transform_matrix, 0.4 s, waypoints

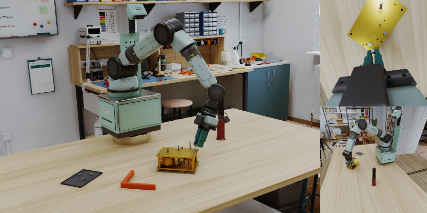R 490 54 94, -3 -40 -92, -100 5 1, 11. Camera 1736 -913 624, -82 52 -23, 54 84 -4
matrix: -0.040 -0.999 -0.031 0.490 -0.916 0.048 -0.397 0.054 0.398 0.012 -0.917 0.094; gripper: 0.011

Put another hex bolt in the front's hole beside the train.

matrix: -0.045 -0.999 -0.024 0.490 -0.916 0.050 -0.398 0.054 0.398 0.004 -0.917 0.092; gripper: 0.000
